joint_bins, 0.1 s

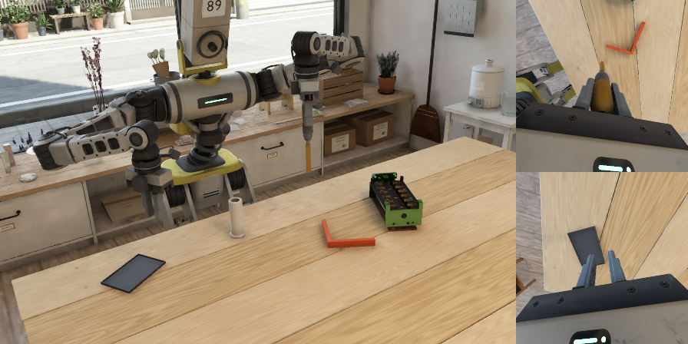R joints 68 68 -58 115 -93 104 -78, 386 -311 173, 0 0 -100, 85 53 0, 22. L joints 119 39 -91 101 -64 103 129, 396 148 332, 0 1 -100, 90 -45 0, 30. Torso joints 357. Base. Camera 1512 -602 760, -81 43 -40, 48 87 -5

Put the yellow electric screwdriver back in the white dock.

128 128 128 128 128 128 128 52 128 117 130 129 129 124 133 46 128 128 128 128
